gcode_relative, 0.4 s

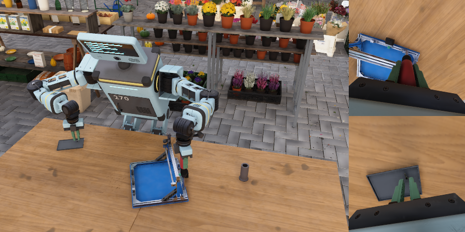R 348 -252 33, -2 -1 -100, -45 90 0, 14. L 574 462 180, -4 0 -100, 86 50 -3, 31. Base. Camera 1747 778 1190, -81 -25 -53, -28 96 -2

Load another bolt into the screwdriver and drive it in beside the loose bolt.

T2 G91 G1 X-0.8 Y0.1 Z-7.8 A0.0 B0.0 C0.0 S0.0
